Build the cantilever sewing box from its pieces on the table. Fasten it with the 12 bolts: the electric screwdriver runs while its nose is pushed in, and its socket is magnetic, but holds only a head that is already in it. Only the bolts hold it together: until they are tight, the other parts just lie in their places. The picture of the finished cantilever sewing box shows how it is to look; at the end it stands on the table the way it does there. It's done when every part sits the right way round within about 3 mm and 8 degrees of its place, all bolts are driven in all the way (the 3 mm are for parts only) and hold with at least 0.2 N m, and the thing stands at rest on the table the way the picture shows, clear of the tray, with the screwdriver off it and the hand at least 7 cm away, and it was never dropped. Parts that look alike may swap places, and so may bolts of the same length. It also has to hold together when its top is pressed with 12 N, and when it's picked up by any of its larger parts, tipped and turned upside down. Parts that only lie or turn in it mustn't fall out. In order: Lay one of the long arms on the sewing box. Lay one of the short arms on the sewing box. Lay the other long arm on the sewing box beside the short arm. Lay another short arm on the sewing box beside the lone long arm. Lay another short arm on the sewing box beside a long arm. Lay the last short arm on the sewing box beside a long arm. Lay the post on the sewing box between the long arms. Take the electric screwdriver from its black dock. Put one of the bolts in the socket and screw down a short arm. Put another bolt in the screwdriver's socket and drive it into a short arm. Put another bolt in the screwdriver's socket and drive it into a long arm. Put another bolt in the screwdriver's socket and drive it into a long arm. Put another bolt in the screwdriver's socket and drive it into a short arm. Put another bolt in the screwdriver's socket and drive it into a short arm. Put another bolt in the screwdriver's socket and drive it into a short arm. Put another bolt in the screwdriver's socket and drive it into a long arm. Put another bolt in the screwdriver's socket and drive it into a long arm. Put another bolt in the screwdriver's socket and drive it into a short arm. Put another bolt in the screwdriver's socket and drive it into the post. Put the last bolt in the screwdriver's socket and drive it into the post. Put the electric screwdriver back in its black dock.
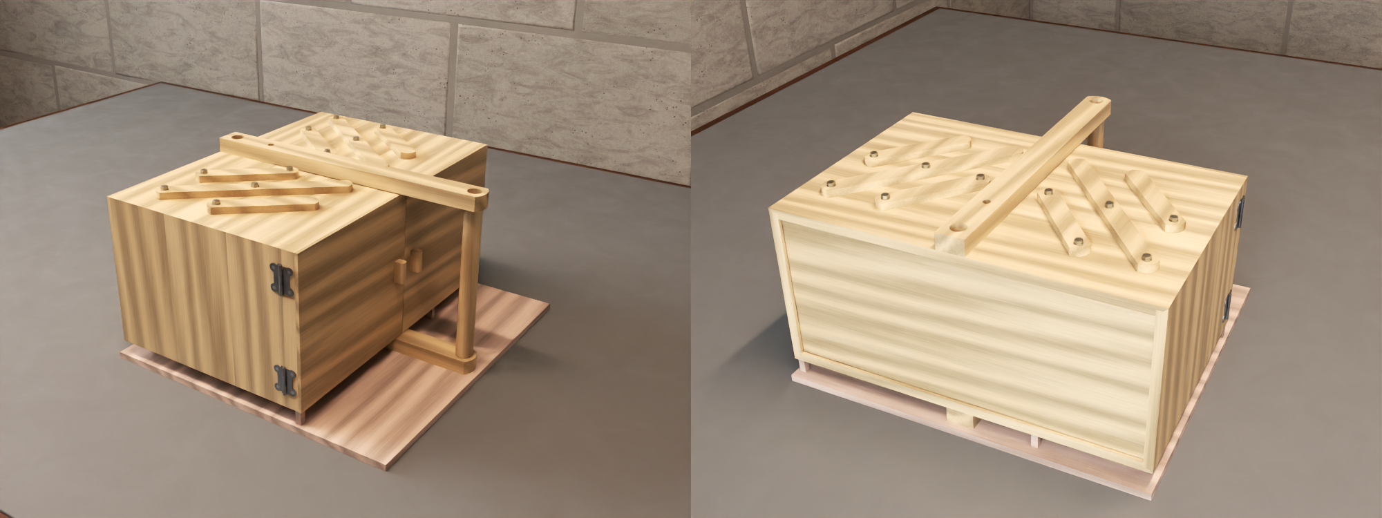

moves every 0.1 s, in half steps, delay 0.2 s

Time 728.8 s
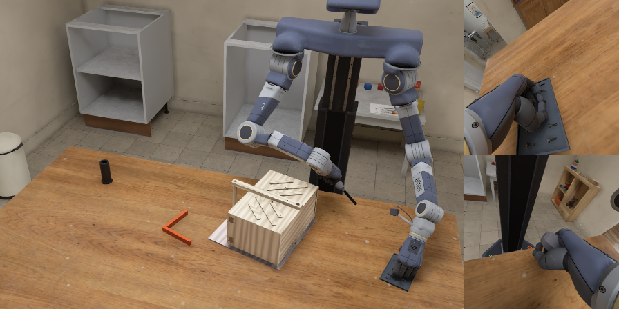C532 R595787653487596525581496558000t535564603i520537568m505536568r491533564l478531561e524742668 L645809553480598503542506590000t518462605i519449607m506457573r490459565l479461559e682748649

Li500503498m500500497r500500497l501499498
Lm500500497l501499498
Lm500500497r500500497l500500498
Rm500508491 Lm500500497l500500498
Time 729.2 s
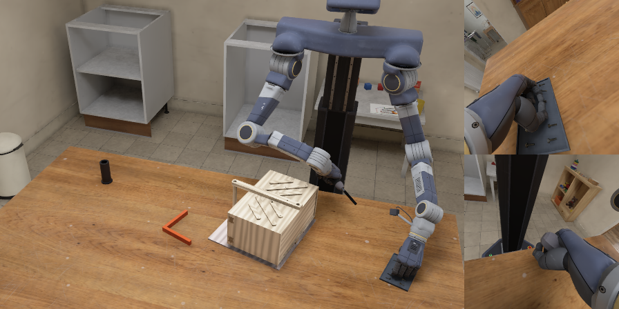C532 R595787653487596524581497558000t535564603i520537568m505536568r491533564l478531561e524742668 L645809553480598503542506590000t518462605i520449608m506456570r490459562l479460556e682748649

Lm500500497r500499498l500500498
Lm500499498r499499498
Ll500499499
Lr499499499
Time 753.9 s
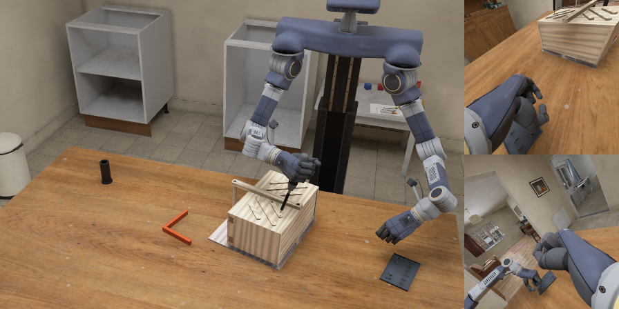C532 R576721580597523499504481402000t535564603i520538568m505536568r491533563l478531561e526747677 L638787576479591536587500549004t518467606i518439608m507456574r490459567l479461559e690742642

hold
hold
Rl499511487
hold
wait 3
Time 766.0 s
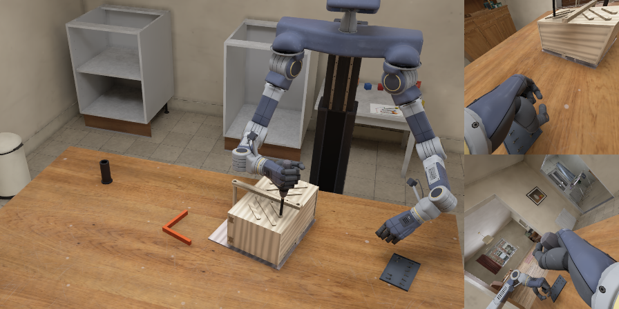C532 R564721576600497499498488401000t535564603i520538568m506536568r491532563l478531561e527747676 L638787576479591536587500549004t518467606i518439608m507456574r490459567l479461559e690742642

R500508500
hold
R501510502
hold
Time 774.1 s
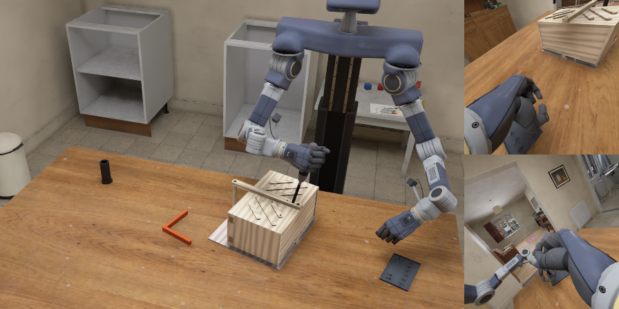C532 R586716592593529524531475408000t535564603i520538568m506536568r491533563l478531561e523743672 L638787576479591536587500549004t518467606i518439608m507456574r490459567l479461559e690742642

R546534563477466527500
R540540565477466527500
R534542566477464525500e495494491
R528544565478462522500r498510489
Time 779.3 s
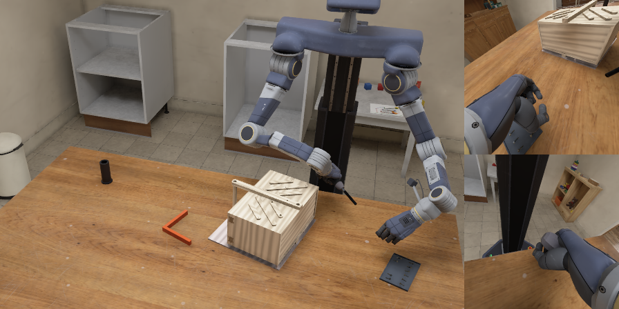C532 R595786653486596525581496558000t535564603i520538568m505536568r491533563l478531560e525744670 L638787576479591536587500549004t518467606i518439608m507456574r490459567l479461559e691742642

hold
hold
hold
hold
Ri500507491
Rm500508492
hold
hold
Rl500511486
Ri501507491
hold
hold
hold
hold
hold
hold
hold
Rr499511490
Ri501508492l499510486
hold
hold
hold
Rr498510490
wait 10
Rr499511490
hold
hold
hold
hold
hold
Ri501507491
hold
hold
hold
hold
hold
Rr499510489
hold
hold
Rl500511487
hold
hold
hold
hold
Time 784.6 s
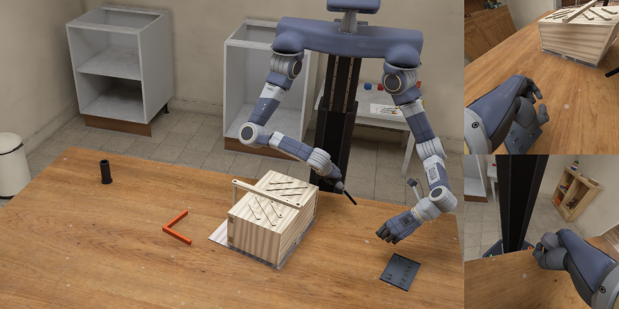C532 R595786653486596525581496558000t535564603i520538568m505536568r491533563l478531561e525744670 L638787576479591536587500549004t518467606i518439608m507456574r490459567l479461559e691742642

hold
hold
Ri501508492
Rm499508492
hold
hold
Rl499510486
Rm500508492
hold
Rr499511490
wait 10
Rr499510489
Ri500507491
hold
hold
Rm500508492
hold
Ri501507491
hold
hold
hold
hold
Rl500510485
hold
Rr498510490
hold
hold
hold
hold
Rm500507491
hold
hold
Ri501508492
Rr499511490l500511486
Rm500508492
hold
hold
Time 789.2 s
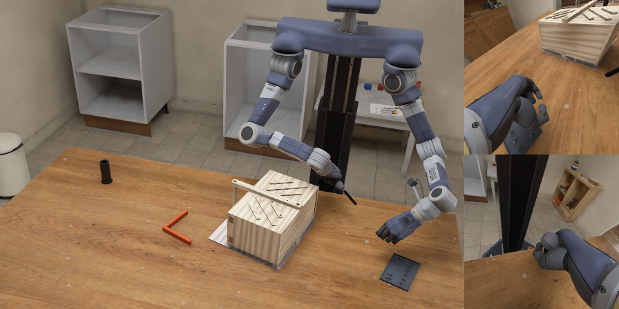C532 R595786653486596525581496558000t535564603i520538568m506536568r491533563l478531560e525744670 L638787576479591536587500549004t518467606i518439608m507456574r490459567l479461559e691742642

hold
hold
hold
hold
Rl499510486
hold
hold
hold
hold
hold
Rm500508492
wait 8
Rr499510489
hold
hold
hold
hold
hold
hold
Rl500511487
hold
Rm499508492
hold
hold
Rr499511490
hold
Rm500508492
Rl499510486
Ri501507491
hold
hold
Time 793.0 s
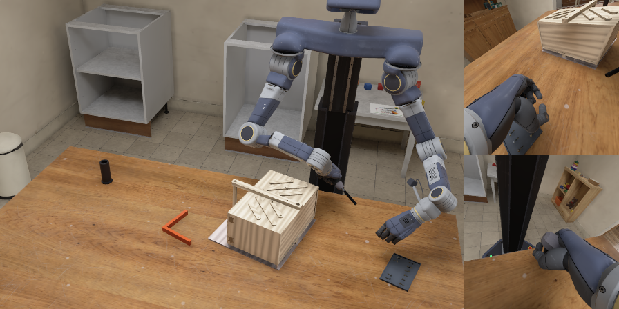C532 R595786653486596525581496558000t535564603i520538568m505536568r491533564l478531561e525744670 L638787576479591536587500549004t518467606i518439608m507456574r490459567l479461559e691742642

hold
Rr499510489
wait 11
Rm500507492
hold
hold
Rl500510485
hold
hold
Rr498510490
hold
hold
hold
hold
hold
hold
hold
hold
Rl499510486
Rr499511490
hold
hold
hold
hold
hold
Rl500511486
Ri501508492
hold
hold
hold
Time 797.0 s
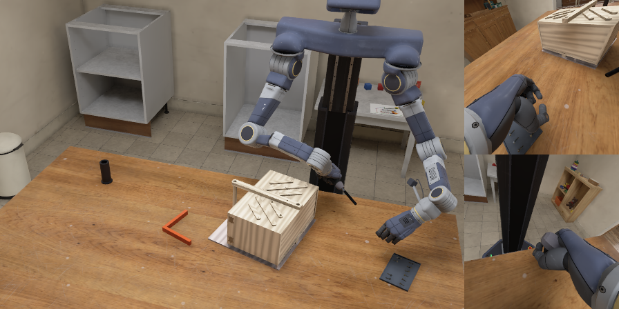C532 R595786653486596525581496558000t535564603i520538568m505536568r491533563l478531561e525744670 L638787576479591536587500549004t518467606i518439608m507456574r490459567l479461559e691742642

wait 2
L500498500
L501500495499498498500
L504504486496494498500
L507508473494490497500
Rr499510489 L513512458494484497500
L517514446490480494500
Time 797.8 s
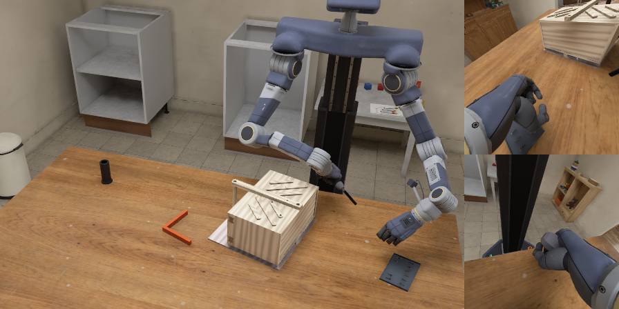C532 R595786653486596525581496558000t535564603i520538568m505536568r491533563l478531561e525744670 L639788574479591535586500551004t518467606i518439608m507456574r490459567l479461559e690742642

L519518438487476494500
L525518435486474492500
L526518437486476492500
L525518439484476493500
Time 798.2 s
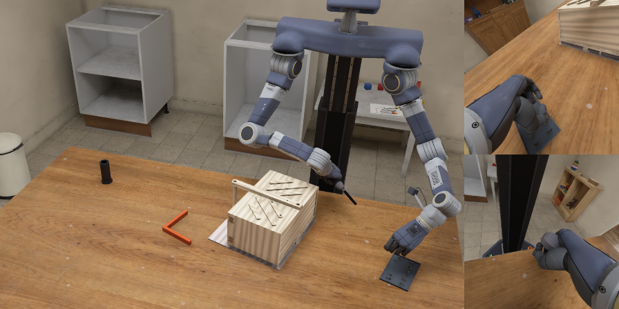C532 R595786653486596525581496558000t535564603i520538568m505536568r491533563l478531561e525744670 L643792560478595524576501565004t518467606i518439608m507456574r490459567l479461559e689740637

L523516447487478494500e499494487
L522510457490482494500
L517506469491486496500
L509504483494492497500
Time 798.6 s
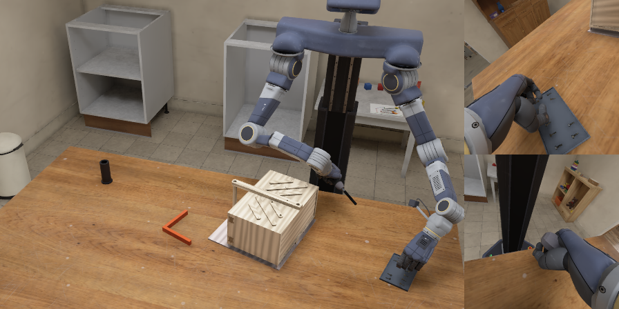C532 R595787653486596525581496558000t535564603i520538568m505536568r491533563l478531561e525744670 L649796546480597511564504577004t518467606i518439608m507456574r490459567l479461559e689739634

L503502494496496498500
L501498497
hold
hold
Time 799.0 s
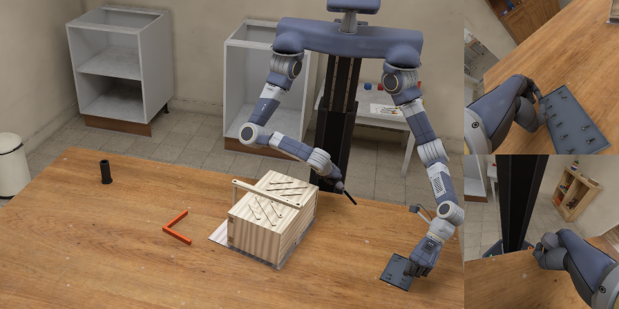C532 R595786653486596525581496558000t535564603i520538568m505536568r491533563l478531561e525744670 L651797542481598507560506580004t518467606i518439608m507456574r490459567l479461559e688739634

hold
hold
hold
Ri500507491r499511490l499510487
hold
hold
hold
hold
Ri501507491l499510486
hold
hold
hold
hold
hold
Rl500510486
hold
hold
hold
Rr499510489
hold
Ri501507492
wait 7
Rr498510490
hold
hold
Rm501508492
hold
hold
Rm500508492
hold
Rr499510490
L499500503i500501499
Rm499508492 L499506503t500497499i500504498m500500499r500500499
L497516502t500493497i501508496m500500497r500500497l500500498
L497528502t501489495i502510495
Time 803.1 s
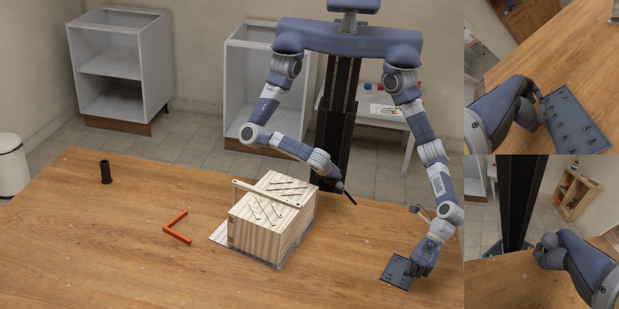C532 R595786653486596525581496558000t535564603i520538568m506536568r491533563l478531561e525744670 L651798542482598507560506580004t518466606i518440608m507456574r490459567l479461559e688739633

L499536503m500500497r500500497l501500497
L499532503t500505503i499494504m500500502r500500502l500500502
L499526503r500500502l500500502
L499518503
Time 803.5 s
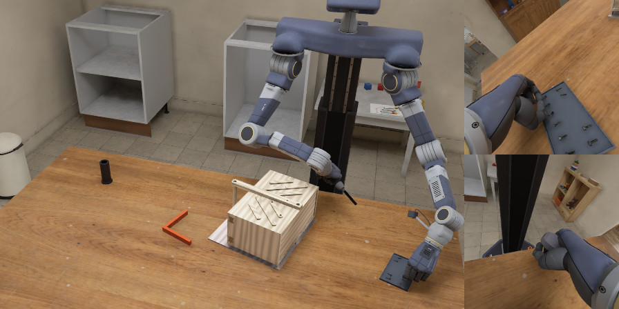C532 R595786653486596525581496558000t535564603i520538568m505536568r491533563l478531561e525744670 L651803542481598507560506580000t518459603i520447604m507456571r490459564l479461557e686739633

L499512503r500500501l500500501
L498508501
L498506501
Rr499510490 L499504503
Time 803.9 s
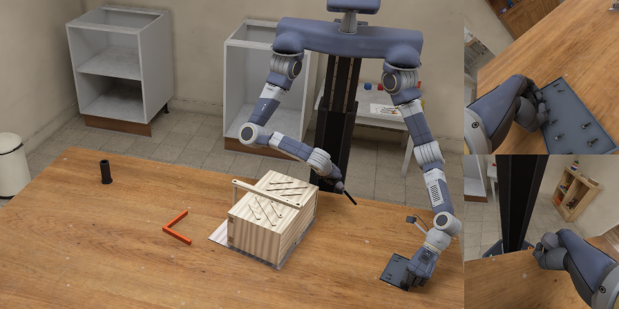C532 R595786653486596525581496558000t535564603i520538568m505536568r491533563l478531561e525744670 L651809542481598507560506580001t518465606i518441608m507456574r490460566l479461559e684740631

L499504503
Lt499501501
hold
hold
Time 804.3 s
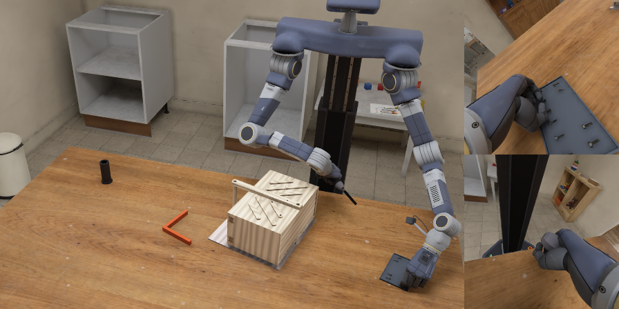C532 R595786653486596525581496558000t535564603i520538568m505536568r491533563l478531561e525744670 L650809541482598507560506580001t518464606i518441608m507456574r490460566l479461560e684739631

Rl500510485 Lt499502502
hold
Rm500508492
Li500501500
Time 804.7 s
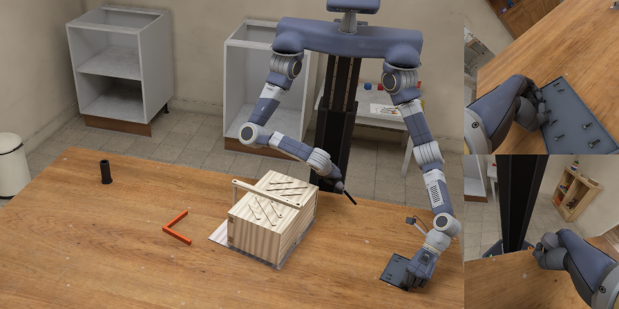C532 R595786653487596525581496558000t535564603i520538568m505536568r491533563l478531561e525744670 L650809541482598506560506580001t518464606i518441608m507456574r490460566l479461560e684739631

Lt499497501i500505500
hold
Lt500497501i501506500
Li501505499
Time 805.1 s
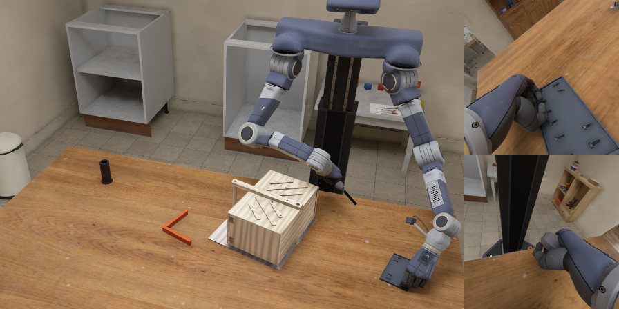C532 R595786653486596525581496558000t535564603i520538568m505536568r491533563l478531560e525744670 L650809541482598506560506580000t518464606i518442608m507456574r490460566l479461560e684739631

Lt500499500
Lt499500500i500501500
Lt500500499i500502499r500500499l500500499
Lt500498499i500504498m500500497r500500497l501500497
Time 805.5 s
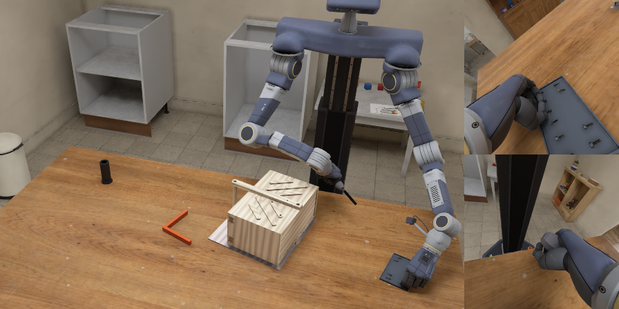C532 R595786653486596525581496558000t535564603i520538568m505536568r491533563l478531560e525744670 L651809541481598506560506580000t518461606i519448608m507456574r490460566l479461560e684739631

hold
Ri501508492 Lm500500497r500500497l501499497
Li501503498m500500497r500500497l500500498
Lm500500497r500500497l500500498
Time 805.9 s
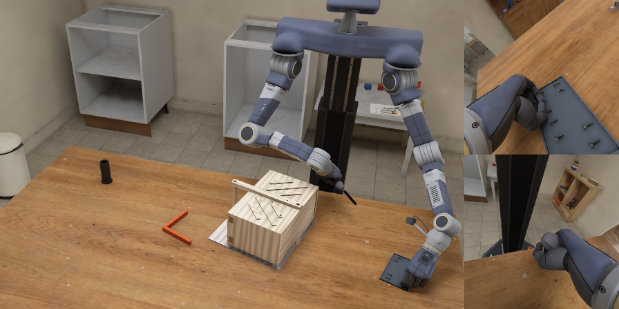C532 R595786653486596525581496558000t535564603i520538568m505536568r491533563l478531560e525744670 L650809541481598506560506580000t518462606i519449608m507456571r490460563l479461557e684739631

Lm500500497r500500497l500500498
Rm500507491 Lt500497499m500500497r500500497l500499498
Rl500511486 Lm500500497r500499498l500499498
hold
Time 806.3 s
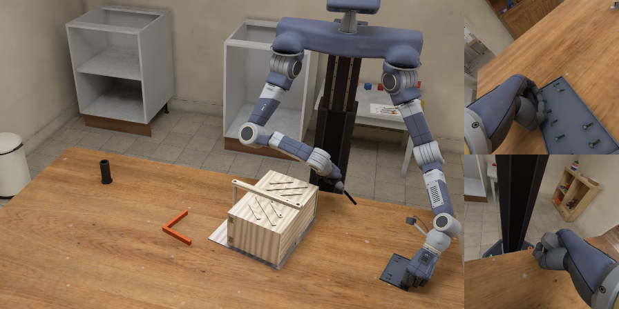C532 R595786653486596525581496558000t535564603i520538568m505536568r491533563l478531560e525744670 L650809541481598506560506580000t518461605i520449608m507456568r490460560l479460555e684739631

Lm500499499r499499499l500499499
Lr499499499
hold
Rm500508492 Lr500499499
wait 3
Rl499510486
hold
Lt501497499
Ri501507491
hold
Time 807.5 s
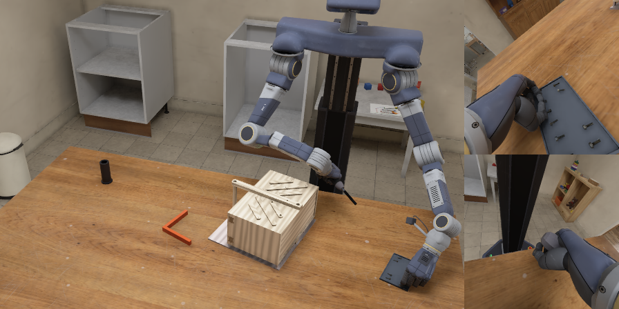C532 R595786653486596525581496558000t535564603i520538568m506536568r491533563l478531561e525744670 L650809541482598506560506580000t518461605i520448608m507455565r490458557l478459552e684739631

hold
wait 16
R500496500i500508492m499508492 L499500505
R502492499 L498496508501500502500
R502484496 L497488511502502503500
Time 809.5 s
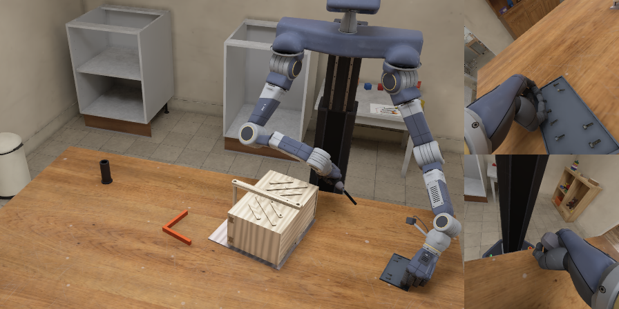C532 R595786653486596525581496558000t535564603i520538568m506536568r491533563l478531561e525744670 L650809541482598506560506580000t518461605i520448608m507455565r490458557l478459552e684739631

R507478489r500510489 L493478520505506504500
R511476480 L489470532508510507500
R519480468 L483468547513516511500
R524488458i501507492m500508492 L478470561518520515500e514496508
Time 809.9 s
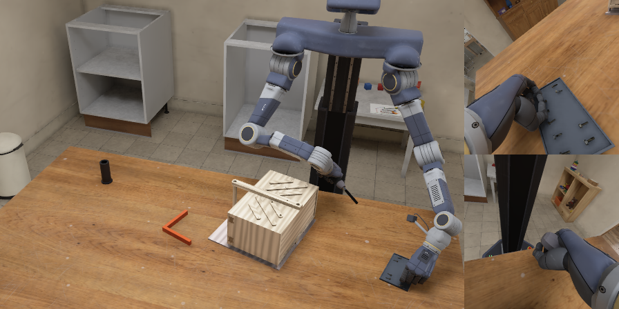C532 R596784651486596525581496558000t535564603i520538568m505536568r491533563l478531561e526743667 L650807544480597509561506579000t518461606i520449608m507455565r490458557l478459552e685740633

R527500454 L474472571522524517500
R525516455r499510490 L470472575524526518500
R524530458 L466474577526526517500
R520536463 L468474576525526515500
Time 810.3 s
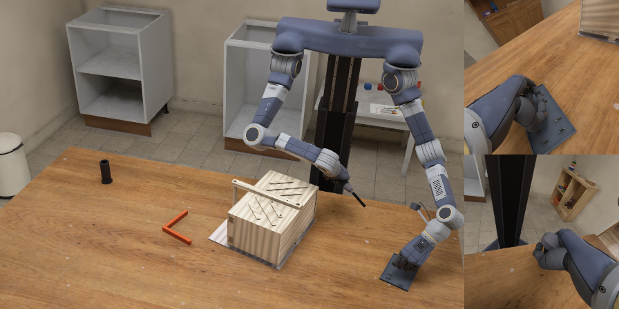C532 R601782642486596526581496559000t535564603i520538568m505536568r491533563l478531561e530739658 L645800557472593524572503570000t518461606i520449608m507455565r490458557l478459552e687740636

R519536468 L473478569523522512500
R516532472r498510490 L478482557520518511500
R514522476 L483486542514514508500
R511512480i501507491 L487490529509510504500
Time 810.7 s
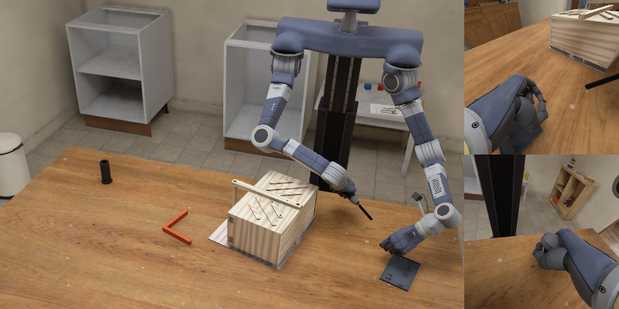C532 R606790633486596526581496558000t535564603i520538568m505536568r491533563l478531561e537736651 L638795573469583546583500556000t518461606i520449608m507455565r490458557l478459552e687741637

R509506483 L491492517
R506502490 L494496510503502501500
R502500496m500508492l500511486 L497498506
R500498500 L499496505
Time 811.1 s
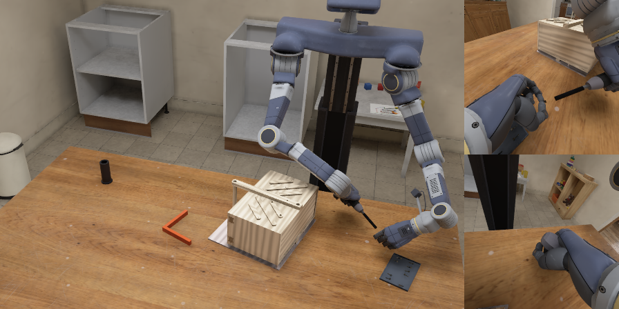C532 R609794628486596526581496558000t535564603i520538568m505536568r491533563l478531561e543734647 L636793580470578554587499549000t518461606i520449608m507455565r490458557l478459552e687742638

L499496505
L498498504
hold
hold
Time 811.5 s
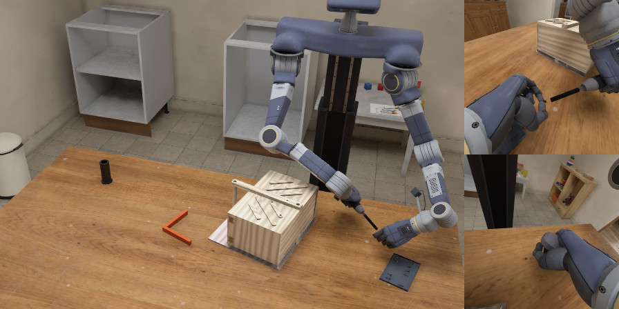C532 R610794627487596525581496558000t535564603i520538568m505536568r491533563l478531561e543734647 L635792581470578555587499549000t518461606i520449608m507455565r490458557l478459552e687742638

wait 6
Rr499510490
hold
hold
hold
Rl499510486
hold
hold
hold
hold
Ri502507492
hold
Rm501507491
hold
hold
Ri501508492m500508492
hold
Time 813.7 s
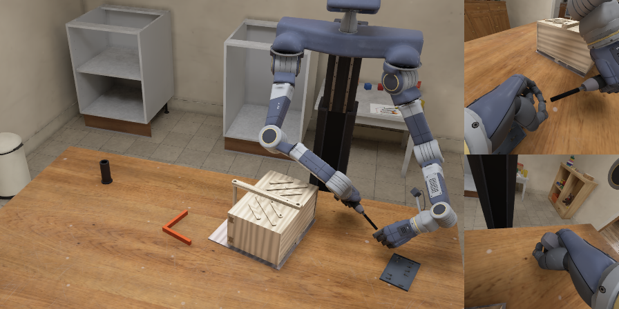C532 R610794627487596525581496558000t535564603i521538568m506536568r491533563l478531560e543734647 L635792581470578555587499549000t518461606i520449608m507455565r490458557l478459552e687742638

Ri500508492
hold
Rm499508492
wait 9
L498498504498502501500
Ri501507491 L498494508500510500500
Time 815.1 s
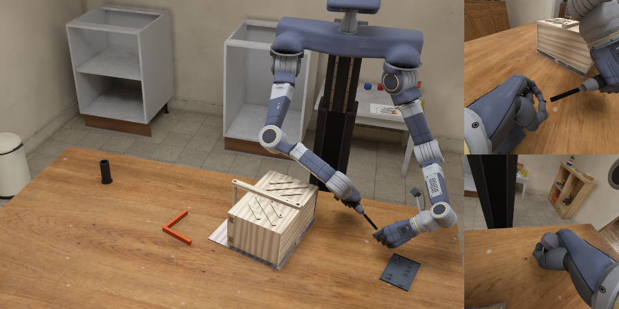C532 R610794627487596525581496558000t535564603i520538568m505536568r491533563l478531561e543734647 L635792581470578555587499549000t518461606i520449608m507455565r490458557l478459552e687742638

L497490511500514500500
L494492510500514500500
L494494510500510500500
L496496509e506494494
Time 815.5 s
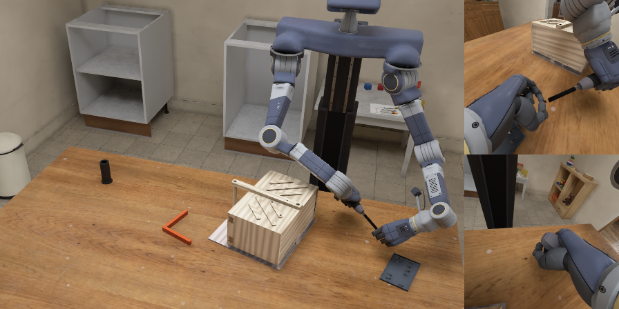C532 R610794627487596525581496558000t535564603i520538568m505536568r491533563l478531561e543734647 L635791582474578557591500541000t518461606i520449608m507455565r490458557l478459552e686741636

L497498506
Rl500511486 L497498506
L496500505
L496500505
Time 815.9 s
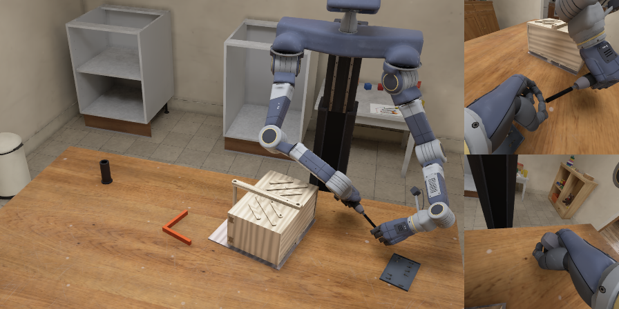C532 R610794627487596525581496558000t535564603i520538568m505536568r491533563l478531561e543734647 L635791583475578558592500540000t518461606i520449608m507455565r490458557l478459552e687740636

L496500505498500497500
L498498504494498494500
Rm500507492 L499498503490496494500
L500498504488494491500
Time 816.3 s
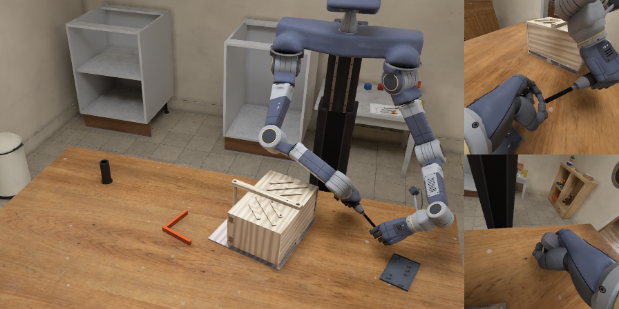C532 R610794627487596525581496558000t535564603i520538568m505536568r491533563l478531561e543734647 L634791583477579556592499540000t518461606i520449608m507455565r490458557l478459552e687741637

L499496505487494489500
L498496504487494489500
L499496503488494491500
L500498504489494493500
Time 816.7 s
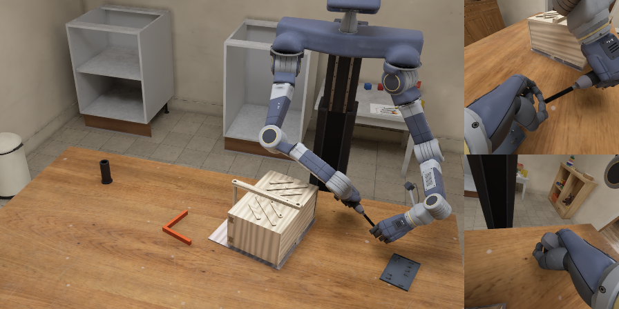C532 R610794627486596525581496558000t535564603i520538568m505536568r491533563l478531561e543734647 L634791583480586547589496544000t518461606i520449608m507455565r490458557l478459552e688743643

L500498504488494495500
L499496503493496500500
hold
Rr499510489 L498498501505502493500i500503499
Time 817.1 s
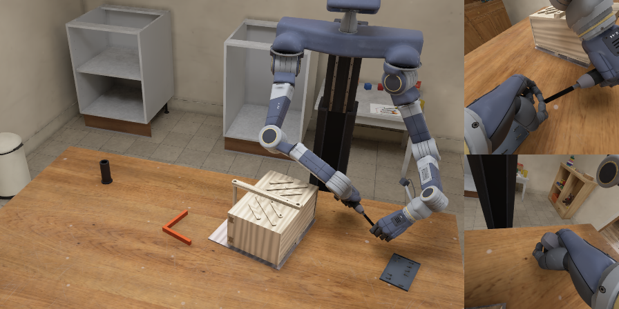C532 R610794627487596525581496558000t535564603i520538568m505536568r491533563l478531561e543734647 L635791583481590540587497548000t518461606i520449608m507455565r490458557l478459552e688745647

Rl499510487 L498500501506504487500
hold
L501498502t501496498
L502498499499500503500
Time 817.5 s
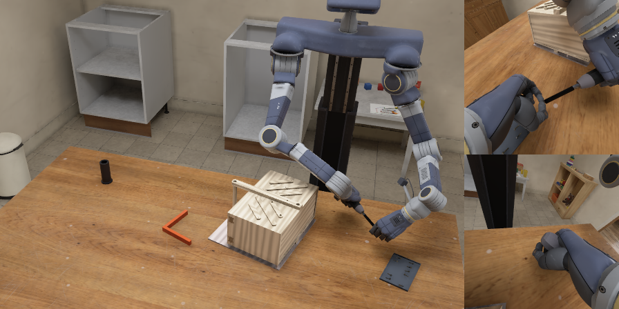C532 R610794627487596525581496558000t535564603i520538568m505536568r491533563l478531561e543734647 L635791583487589543588491547000t518462606i519449608m507455565r490458557l478459552e688744645

Ri501508492 L502498496496498505500
L504500495496498505500
L502500496498500504500
Lt500496498
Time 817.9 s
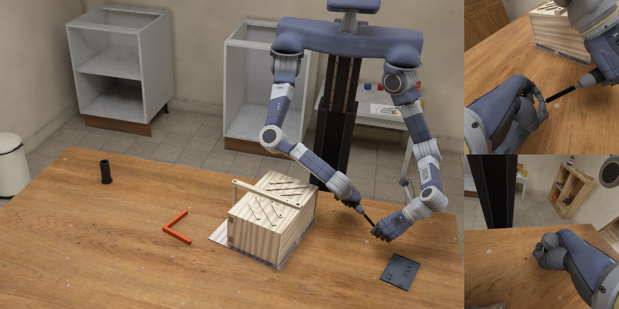C532 R610794627486596525581496558000t535564603i520538568m505536568r491533563l478531561e543734647 L635791582484590541588494548000t519462606i519449608m507455565r490458557l478459552e688744645

hold
hold
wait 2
Rr499511490l500510486
hold
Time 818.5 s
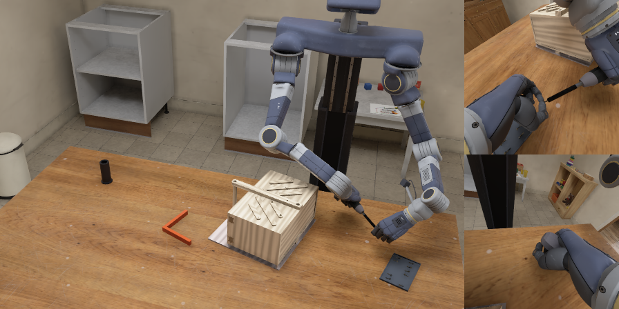C532 R610794627486596525581496558000t535564603i520538568m505536568r491533563l478531561e543734647 L635791582483590541588495547000t519462606i519449608m507455565r490458557l478459552e688744645

hold
hold
hold
hold
hold
Ri501507491
Lt500496498
hold
hold
Rm500508492
hold
hold
Rl499510486
Rr498510489
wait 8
Rr499510490 Lt499496497
hold
Rl500510486
hold
